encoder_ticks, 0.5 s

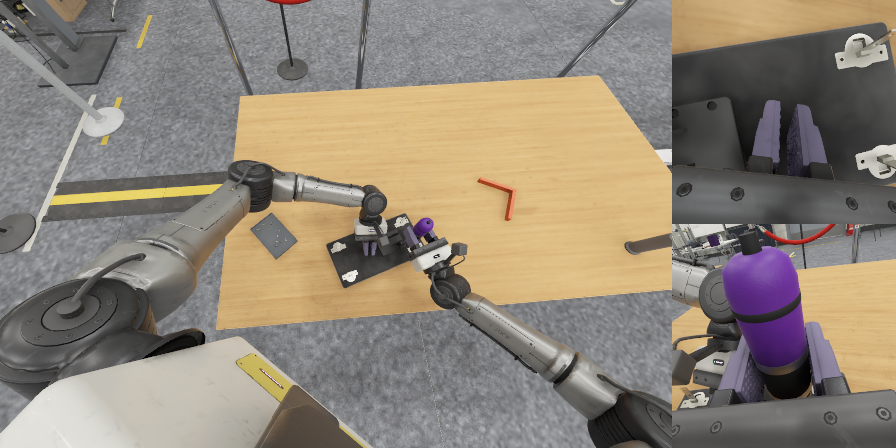R joints 63 38 -109 103 -84 -34 -33, 503 -32 929, 56 83 2, 83 -56 -1, 36. L joints 54 25 -86 79 101 -75 82, 426 49 794, -52 -38 -77, -59 81 0, 11. Torso joints 380. Base. Head 34 68. Camera 207 31 1504, 30 20 -93, 56 -83 0
2768,2485,811,3224,1095,1661,1677,36,2664,2327,1074,2948,3197,1192,2984,11,380,0,0,2048,2434,2827

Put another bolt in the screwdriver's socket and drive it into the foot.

2769,2485,808,3220,1097,1666,1668,0,2661,2326,1073,2946,3194,1196,2982,11,380,0,0,2048,2434,2827
